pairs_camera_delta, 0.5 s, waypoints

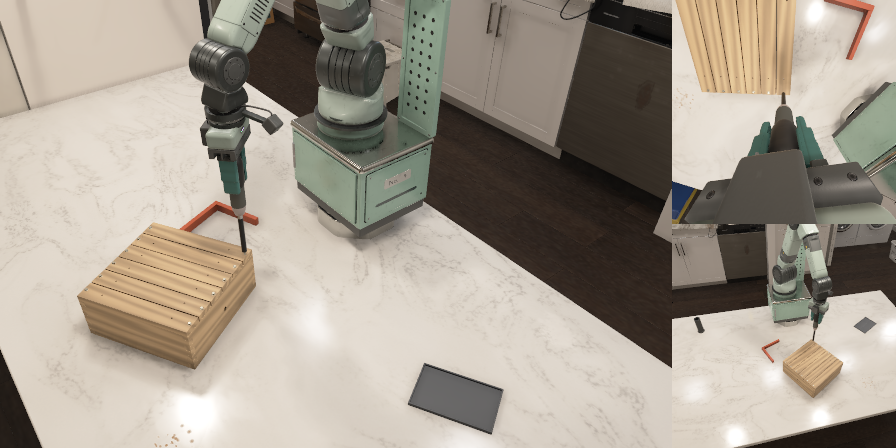R -184 -80 1116, 2 79 62, 16 -61 77, 34. Camera 913, 0 -78 -62

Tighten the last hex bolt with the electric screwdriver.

position x=+0 y=+4 z=+4 rotation rx=+0.0 ry=-0.1 rz=+0.1 grip=-34
